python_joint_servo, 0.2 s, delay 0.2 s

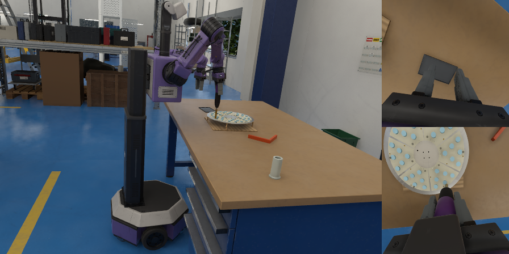R joints 155 26 47 127 -34 -67 90, 384 -91 225, 17 -1 -99, -4 -100 0, 35. L joints 158 75 25 125 -46 -102 87, 401 332 173, 0 0 -100, -26 96 0, 40. Torso joints 683. Base. Camera -311 -1701 523, 30 91 -29, 95 -29 8
right.servo_j([2.711, 0.453, 0.816, 2.218, -0.588, -1.174, 1.578])
right.gripper.move(0.035)
left.servo_j([2.755, 1.315, 0.442, 2.180, -0.804, -1.774, 1.516])
left.gripper.move(0.040)
torso.move(0.683)
base.move(0.000, 0.000, 0.000)

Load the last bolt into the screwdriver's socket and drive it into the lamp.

right.servo_j([2.701, 0.444, 0.807, 2.226, -0.614, -1.147, 1.583])
right.gripper.move(0.000)
left.servo_j([2.751, 1.311, 0.444, 2.177, -0.803, -1.770, 1.513])
